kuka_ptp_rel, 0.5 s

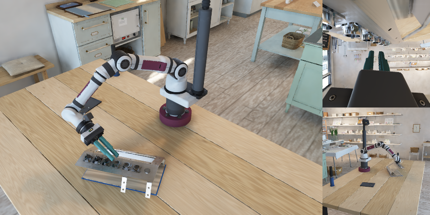R joints 13 62 68 26 107 19, 478 101 149, -8 91 -40, -99 -5 10, 10. Camera 838 678 850, -59 -55 -59, -68 73 0

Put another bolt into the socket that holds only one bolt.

PTP_REL {A1 13.75, A2 -11.31, A3 17.70, A4 1.58, A5 -13.80, A6 16.25}
